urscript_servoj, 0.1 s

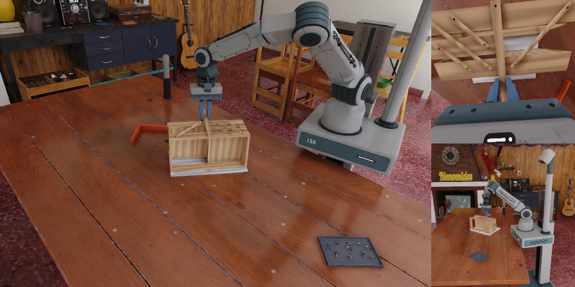R joints 14 49 -60 98 47 62 47, 369 -429 166, 0 -1 -100, 68 -73 0, 14. Torso joints 505. Base. Camera 1234 162 679, -73 -45 -52, -55 83 4
servoj([0.2516, 0.8549, -1.0449, 1.7110, 0.8277, 1.0809, 0.8193])
rq_move(223)
set_torso([0.505])
set_base([0.000, 0.000, 0.0000])

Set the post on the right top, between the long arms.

rq_move(188)
set_base([0.000, 0.000, -0.0002])
